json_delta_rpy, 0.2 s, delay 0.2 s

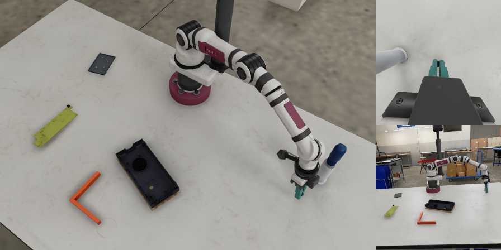R 197 562 40, 3 16 -99, 97 -25 -1, 5. Camera 766 509 1086, -47 -32 -83, -56 83 0

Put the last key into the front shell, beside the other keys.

{"arm": {"position": {"x": 23.1, "y": -38.6, "z": 2.9}, "rotation": {"roll": -0.9, "pitch": 0.5, "yaw": -7.9}, "grip": 0.01}}
